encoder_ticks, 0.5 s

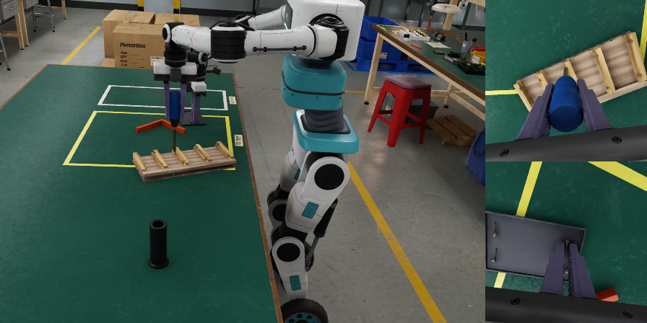R joints 62 40 -86 96 -112 78 -141, 445 -188 15, 0 1 -100, -32 95 1, 7. L joints 91 30 -98 92 -89 82 -19, 487 129 162, 0 0 -100, -99 -17 0, 35. Torso joints 392. Base. Camera 314 1519 724, -4 -89 -46, -100 0 7
2758,2505,1066,3138,770,2936,439,7,3083,2394,933,3093,1031,2986,1833,35,392,0,0,2048

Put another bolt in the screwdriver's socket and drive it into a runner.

2758,2504,1065,3135,770,2935,438,0,3079,2395,930,3096,1027,2980,1835,0,392,0,0,2048
